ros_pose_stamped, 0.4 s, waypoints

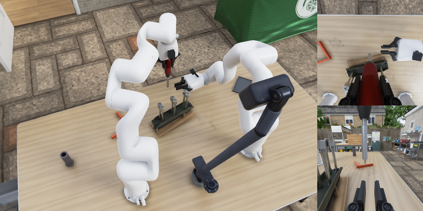R 530 -100 123, 1 100 0, 100 -1 0, 16. L 519 -21 344, -1 -1 -100, 0 -100 1, 34. Camera -383 346 1256, 57 -19 -80, -35 -94 -2
right_pose: {position: {x: 0.5305, y: -0.0999, z: 0.1229}, orientation: {x: -0.503, y: -0.497, z: -0.501, w: 0.499}}
right_gripper: {position: 0.0160}
left_pose: {position: {x: 0.5195, y: -0.0207, z: 0.3436}, orientation: {x: 1.000, y: 0.000, z: -0.004, w: 0.003}}
left_gripper: {position: 0.0338}

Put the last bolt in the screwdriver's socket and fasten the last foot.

right_pose: {position: {x: 0.5312, y: -0.1908, z: 0.1236}, orientation: {x: -0.502, y: -0.497, z: -0.501, w: 0.500}}
left_pose: {position: {x: 0.4615, y: 0.0219, z: 0.3928}, orientation: {x: 1.000, y: 0.000, z: -0.003, w: 0.003}}
left_gripper: {position: 0.0000}
